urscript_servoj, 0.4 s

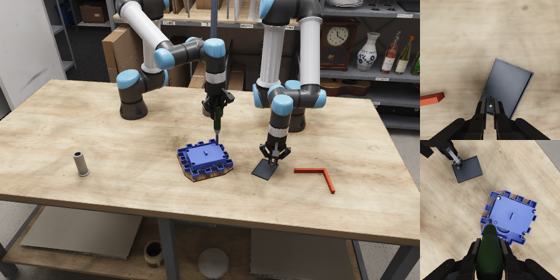R joints 45 10 97 109 89 -2, 359 71 227, 2 4 -100, 74 -68 -2, 30. L joints -6 -1 141 139 90 -9, 418 319 50, -1 -1 -100, -6 -100 1, 11. Camera 1449 198 917, -79 -11 -60, -14 99 0
servoj([0.7831, 0.1807, 1.6940, 1.9073, 1.5582, -0.0431]) # right
rq_move(165) # right
servoj([-0.0989, -0.0224, 2.4536, 2.4291, 1.5686, -0.1590]) # left
rq_move(222) # left

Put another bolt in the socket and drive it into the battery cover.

servoj([0.7843, 0.1867, 1.7000, 1.9120, 1.5581, -0.0406]) # right
rq_move(224) # right
servoj([-0.0984, -0.0223, 2.4532, 2.4283, 1.5691, -0.1582]) # left
